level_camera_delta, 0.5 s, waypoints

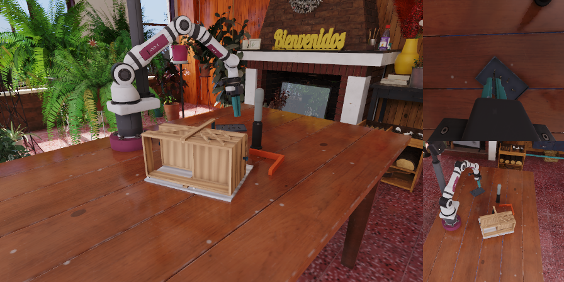R 124 321 1196, 13 99 -8, -79 5 -61, 7. Camera 395, 0 36 93, 100 1 0

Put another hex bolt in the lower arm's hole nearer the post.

R465438404528523500493
